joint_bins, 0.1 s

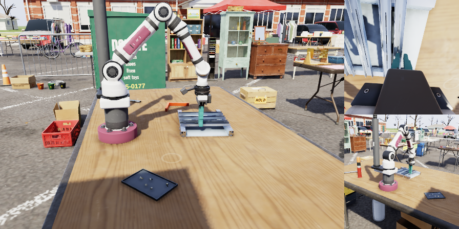R joints 3 37 113 -9 35 -4, 372 -21 43, 0 0 -100, -15 -99 0, 10. Camera 49 -1078 455, 17 93 -32, 98 -18 0

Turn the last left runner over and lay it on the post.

128 126 128 127 131 127 32
